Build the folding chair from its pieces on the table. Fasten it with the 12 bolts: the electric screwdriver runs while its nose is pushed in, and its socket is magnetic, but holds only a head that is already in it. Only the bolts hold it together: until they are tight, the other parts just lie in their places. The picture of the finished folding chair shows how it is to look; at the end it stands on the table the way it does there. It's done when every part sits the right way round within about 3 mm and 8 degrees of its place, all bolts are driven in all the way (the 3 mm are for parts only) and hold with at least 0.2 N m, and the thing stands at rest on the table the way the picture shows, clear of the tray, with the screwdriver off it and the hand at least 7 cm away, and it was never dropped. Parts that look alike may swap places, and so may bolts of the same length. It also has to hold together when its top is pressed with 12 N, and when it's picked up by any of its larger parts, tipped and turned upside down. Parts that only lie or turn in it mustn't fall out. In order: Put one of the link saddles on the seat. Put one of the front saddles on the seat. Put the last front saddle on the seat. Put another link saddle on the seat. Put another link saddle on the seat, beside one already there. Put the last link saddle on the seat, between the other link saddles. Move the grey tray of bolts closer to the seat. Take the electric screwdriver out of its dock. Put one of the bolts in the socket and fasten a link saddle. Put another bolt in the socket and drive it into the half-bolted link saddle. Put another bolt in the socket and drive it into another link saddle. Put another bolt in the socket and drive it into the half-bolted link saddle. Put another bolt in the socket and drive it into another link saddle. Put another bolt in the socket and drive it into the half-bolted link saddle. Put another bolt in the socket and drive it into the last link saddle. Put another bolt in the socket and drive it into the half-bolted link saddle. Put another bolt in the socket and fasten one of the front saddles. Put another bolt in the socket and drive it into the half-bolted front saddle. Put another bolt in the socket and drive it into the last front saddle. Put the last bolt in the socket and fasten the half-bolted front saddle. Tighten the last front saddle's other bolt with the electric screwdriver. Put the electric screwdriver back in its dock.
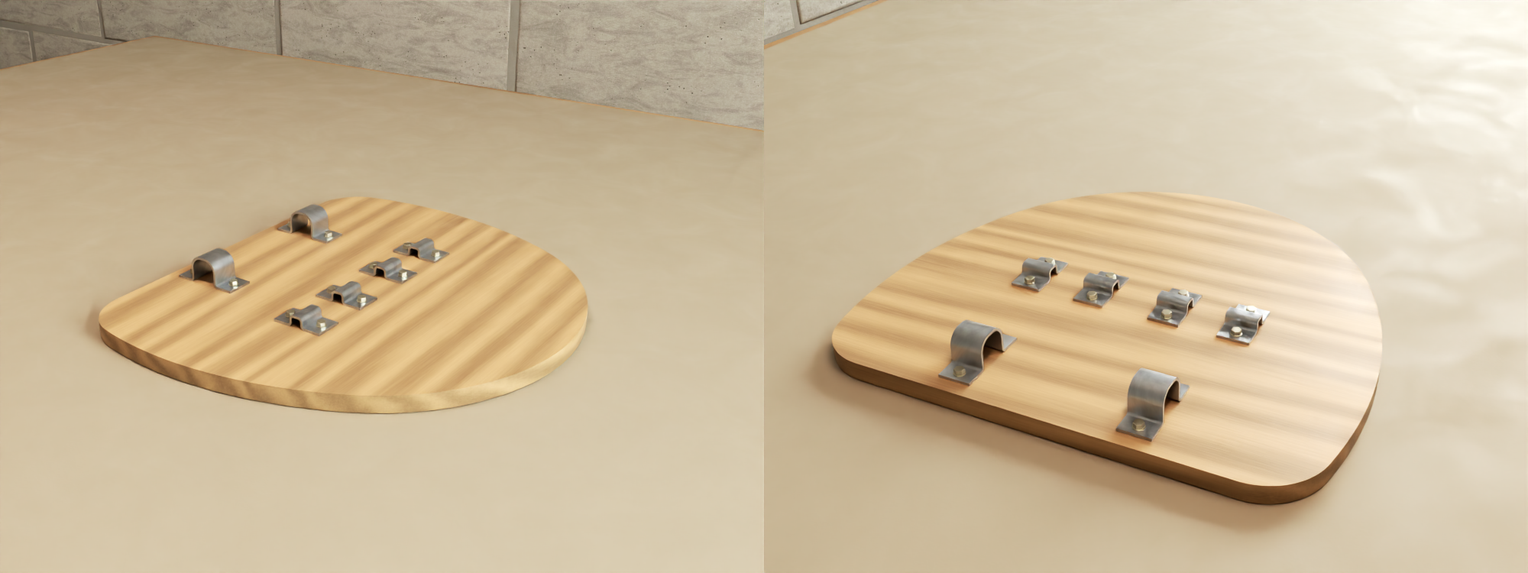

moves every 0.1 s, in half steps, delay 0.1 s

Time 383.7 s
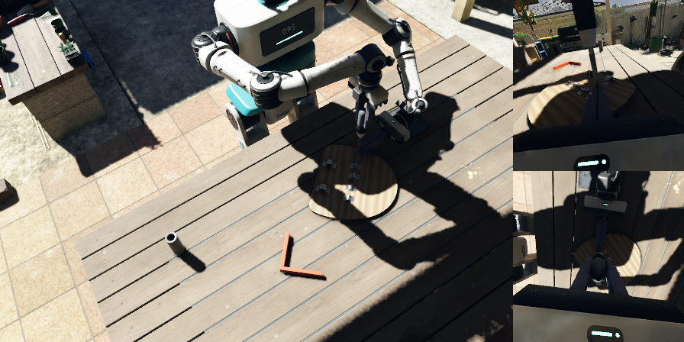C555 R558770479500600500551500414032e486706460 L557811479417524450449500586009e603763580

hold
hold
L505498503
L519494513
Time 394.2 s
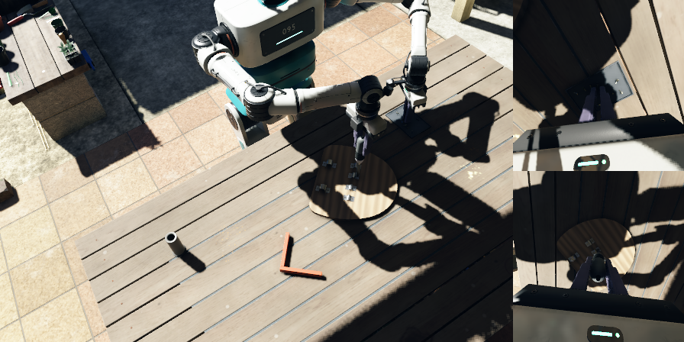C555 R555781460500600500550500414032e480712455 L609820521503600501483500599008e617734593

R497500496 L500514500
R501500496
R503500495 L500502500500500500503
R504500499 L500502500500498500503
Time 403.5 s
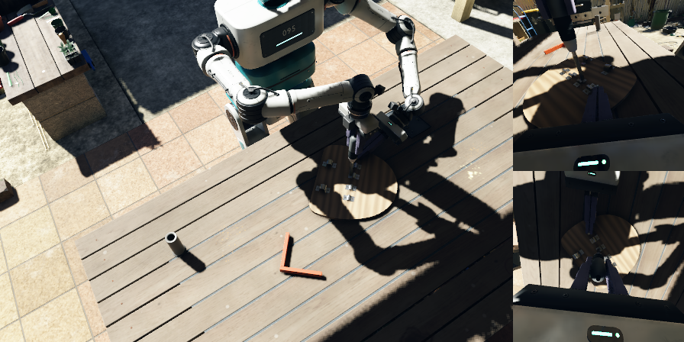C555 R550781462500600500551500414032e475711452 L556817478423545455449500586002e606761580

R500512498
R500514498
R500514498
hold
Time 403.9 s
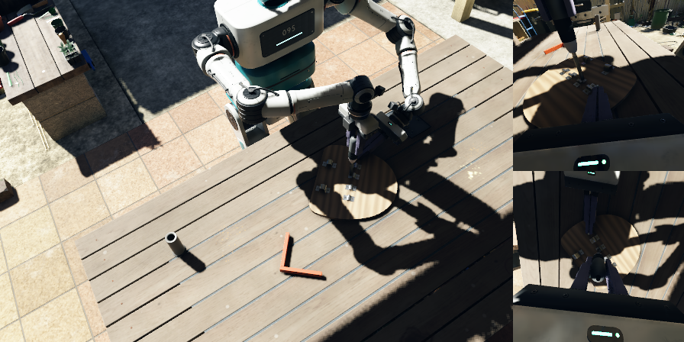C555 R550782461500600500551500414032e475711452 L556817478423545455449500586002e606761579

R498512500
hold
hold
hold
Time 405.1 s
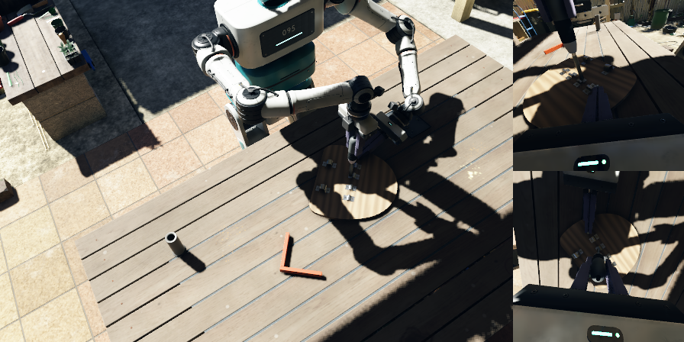C555 R549782461500600500550500414032e475711452 L556817478423545455449500586002e606761579

hold
hold
hold
hold
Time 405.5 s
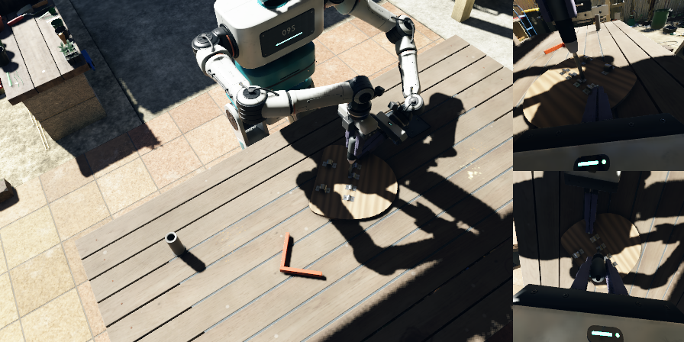C555 R549782462500600500551500414032e475711452 L556817478423545455449500586002e606761579

R498510500
R500506502
R500504498
R498504498
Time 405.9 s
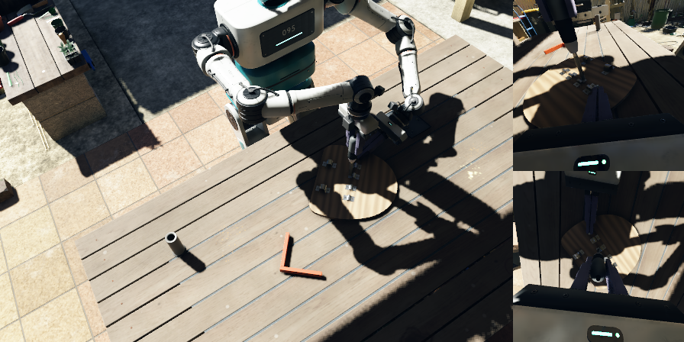C555 R550782462500600501551500414032e475711452 L556817478423545455449500586002e606761579

hold
hold
hold
hold
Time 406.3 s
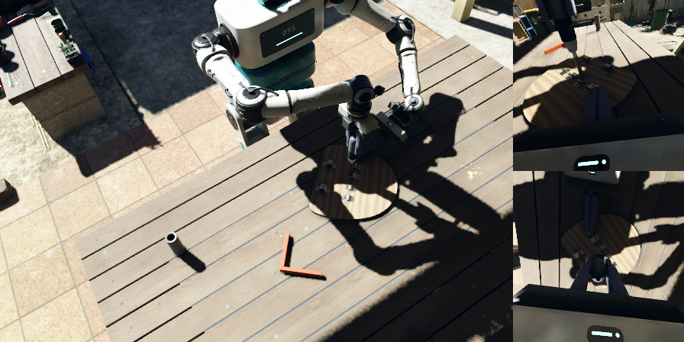C555 R550782462500600500550500414032e475711452 L556817478423545455449500586002e606761579

hold
R500506498
R500508498
R500510500
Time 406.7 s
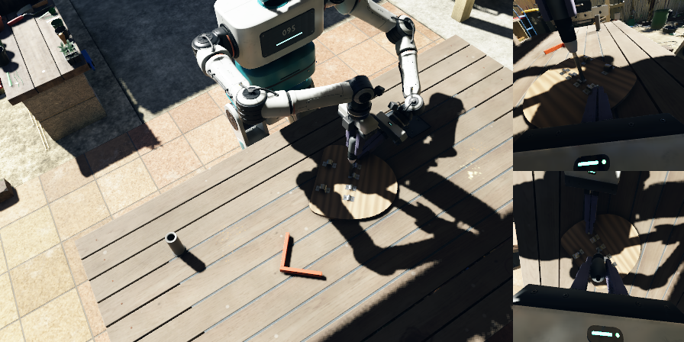C555 R549782462500600500551500414032e475711452 L556817478423545455449500586002e606761579

R500510500
hold
R502508498
hold
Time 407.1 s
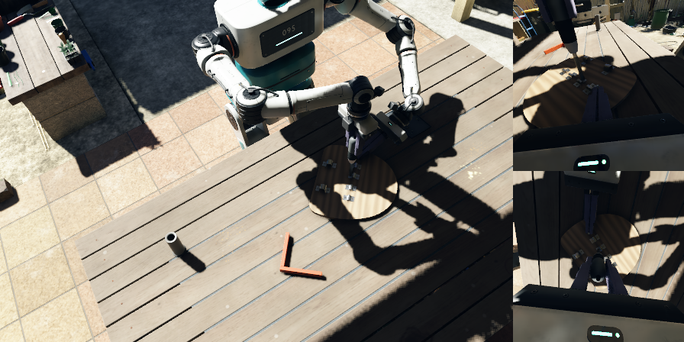C555 R549782462500600500551500414032e475711452 L556817478423545455449500586002e606761579

hold
R500508500
hold
R500508500
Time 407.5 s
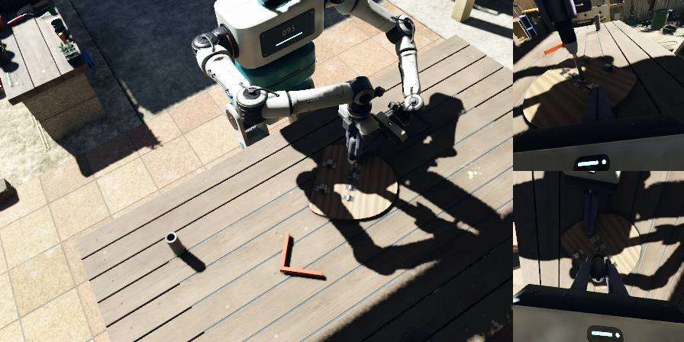C555 R550782461500600500551501414032e475712452 L556817478423545455449500586002e606761579

hold
R502510500
hold
R500508498
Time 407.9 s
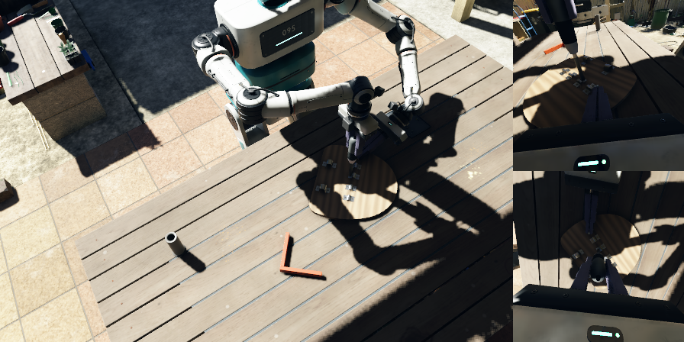C555 R550782462500600500551500414032e475712452 L556817478423545455449500586002e606761579

hold
hold
hold
hold
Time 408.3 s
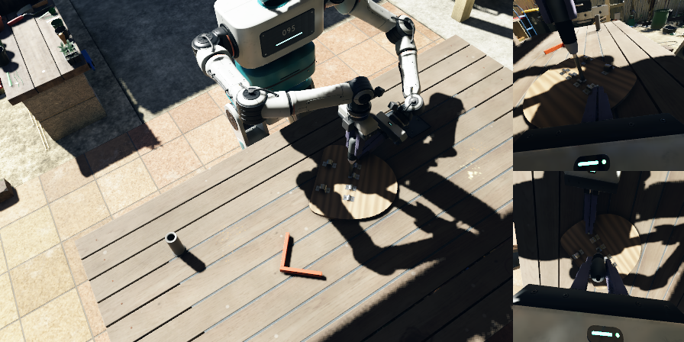C555 R549782461500600500551500414032e475712452 L556817478423545455449500586002e606761579

hold
hold
R500504500
R502498500
R502498500
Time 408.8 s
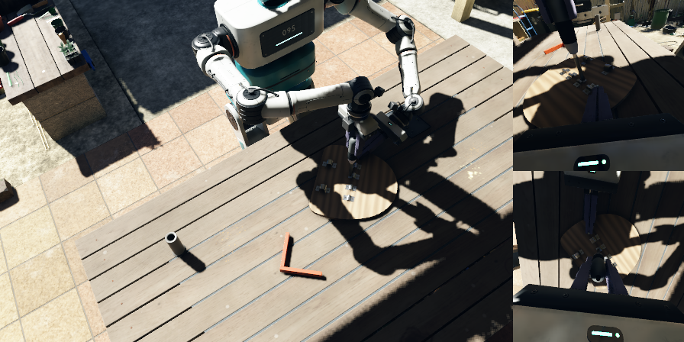C555 R550782462500600500551500414032e475712452 L556817478423545455449500586002e606761579

hold
hold
hold
hold
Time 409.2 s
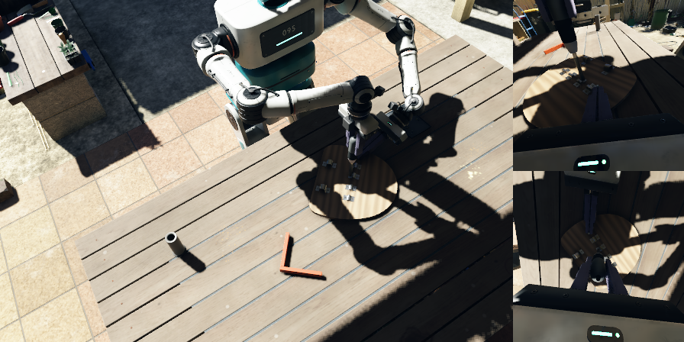C555 R550782462500600500551500414032e475711452 L556817478423545455449500586002e606761579

hold
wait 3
R500498500
R502478500
R504450499500502500500 L498506500
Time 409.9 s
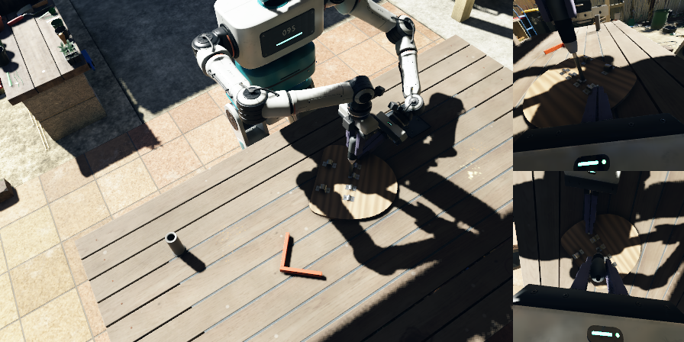C555 R550782462500600500551500414032e475711452 L556817478423545455449500586002e606761579

R507424505500518500500
R508420513500538500500 L498504502500498500500
R510446521500566500500 L500494502494500511500
R513478526500592500500 L501480504487500520500
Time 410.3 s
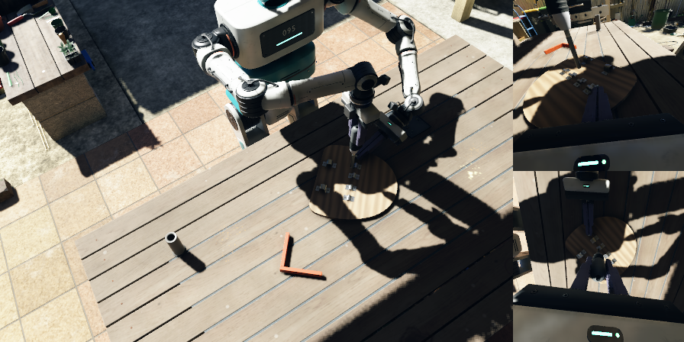C555 R551768463500600500538500407032e476704454 L556817478423545454449500586002e606761580

R517496529500602500500 L502468502486500525500
R517498529500604500500 L502470502487500520500
R518500531500604500500 L502482500490500514500
R515500530500602500500
